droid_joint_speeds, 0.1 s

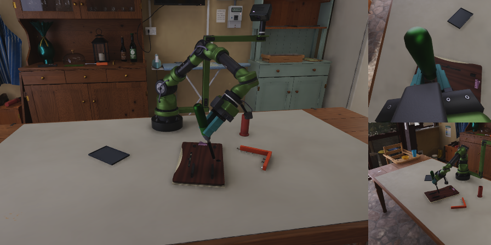R joints -44 47 -31 67 -47 99 74, 488 96 174, 5 -65 -76, -99 -14 5, 32. Camera 1257 -93 507, -92 14 -36, 15 99 0

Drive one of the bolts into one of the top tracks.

[-0.12, -0.13, -0.08, 0.43, -0.25, -0.74, 0.23, 0.76]
